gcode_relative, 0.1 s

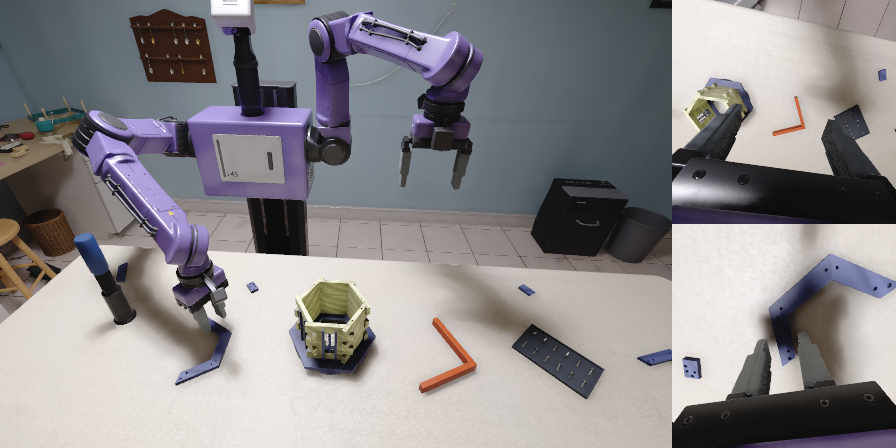R 534 7 40, 0 3 -100, 88 -48 -1, 33. L 400 461 339, 0 0 -100, 0 100 0, 94. Base. Camera 993 315 620, -83 -6 -56, -7 100 1

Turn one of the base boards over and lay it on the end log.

T1 G91 G1 X-0.4 Y0.3 Z-6.0
